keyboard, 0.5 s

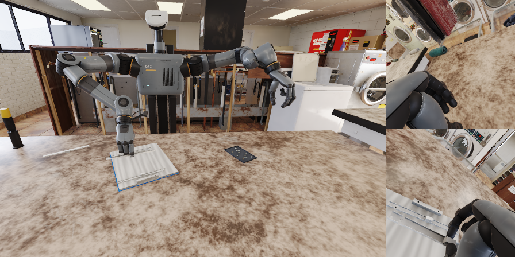R -259 406 664, 0 100 0, 22 0 -98, 0, tips 17 34 107, 25 56 109, 6 45 63, -14 43 57. L 370 181 741, 0 100 0, -72 0 70, 25, tips 17 -26 123, 25 -68 125, 6 -68 125, -13 -40 66. Base. Camera 1245, 1 38 92, 100 -2 0

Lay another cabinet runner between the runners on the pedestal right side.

R> d24 f49 w2 q4
